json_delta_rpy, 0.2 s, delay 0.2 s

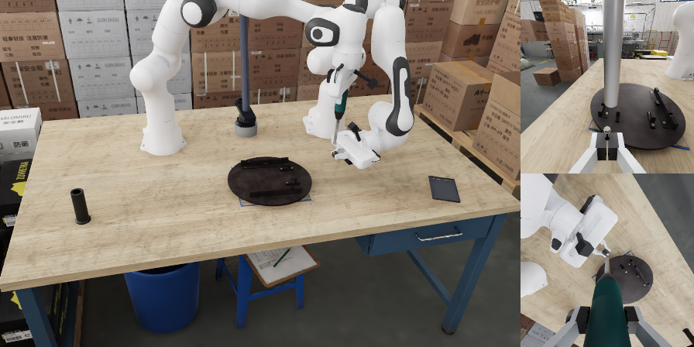R 462 205 358, 1 1 -100, 75 -67 0, 36. L 463 216 136, 14 -98 -14, -99 -14 0, 2. Camera 1710 -426 961, -80 23 -56, 26 97 4

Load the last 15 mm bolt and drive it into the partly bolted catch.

{"right": {"position": {"x": 3.1, "y": 0.8, "z": -14.3}, "grip": 0.33}, "left": {"grip": 0.00}}
